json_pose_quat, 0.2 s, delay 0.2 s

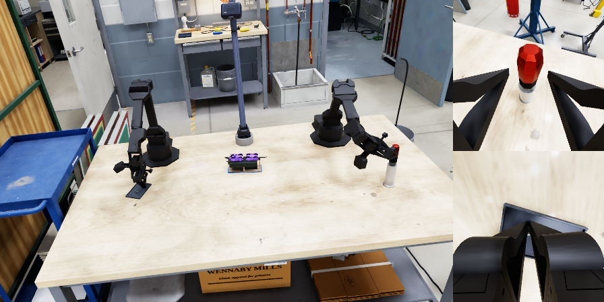R 337 -525 15, 0 -1 -100, 100 -3 0, 2. L 518 566 175, -22 80 -57, 96 27 0, 52. Camera 1719 -132 1003, -85 1 -52, 7 99 -9
{"right": {"position": [0.337, -0.525, 0.015], "rotation": [0.003, 0.718, 0.696, -0.002], "gripper": 0.002}, "left": {"position": [0.518, 0.566, 0.175], "rotation": [0.369, -0.536, -0.705, -0.284], "gripper": 0.052}}

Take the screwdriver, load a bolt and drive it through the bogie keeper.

{"right": {"gripper": 0.000}, "left": {"position": [0.516, 0.575, 0.166], "rotation": [0.373, -0.537, -0.703, -0.280]}}
